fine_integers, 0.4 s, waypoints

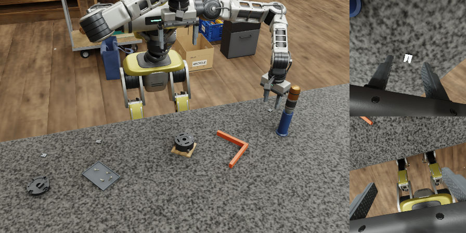R 277 29 350, 0 1 -100, 0 -100 -1, 110. L 335 433 55, -3 7 -100, -91 -41 0, 48. Base. Camera 1242 -236 842, -74 20 -64, 25 97 1
27742,2892,35003,-31356,-13,15,11000,33496,43271,5541,-26009,16790,992,4804,0,0,0

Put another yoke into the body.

27744,2889,34999,-31358,-13,18,11000,33501,43312,4790,-25941,16773,1025,4804,1,0,-3
